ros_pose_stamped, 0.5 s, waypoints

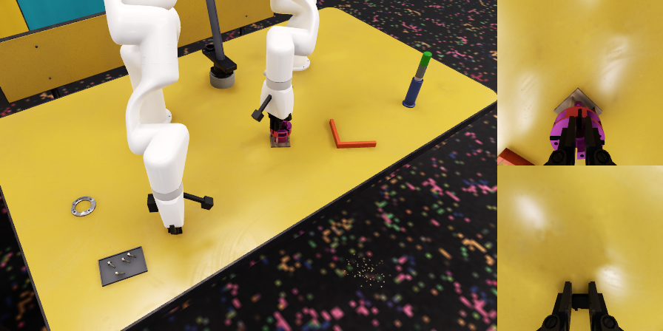R 531 -486 787, 0 0 -100, 87 -48 -1, 19. L 408 -49 854, 1 0 -100, -98 -22 -1, 10. Camera 1148 -681 1674, -56 40 -73, 57 82 1
right_pose: {position: {x: 0.5308, y: -0.4864, z: 0.7873}, orientation: {x: -0.861, y: -0.508, z: 0.001, w: 0.003}}
right_gripper: {position: 0.0195}
left_pose: {position: {x: 0.4076, y: -0.0491, z: 0.8545}, orientation: {x: -0.781, y: 0.625, z: -0.003, w: 0.003}}
left_gripper: {position: 0.0100}

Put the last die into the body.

right_pose: {position: {x: 0.5243, y: -0.4706, z: 0.8323}, orientation: {x: -0.891, y: -0.454, z: -0.008, w: 0.020}}
right_gripper: {position: 0.0004}
left_pose: {position: {x: 0.4079, y: -0.0523, z: 0.8903}, orientation: {x: -0.828, y: 0.559, z: -0.028, w: -0.038}}
left_gripper: {position: 0.0153}
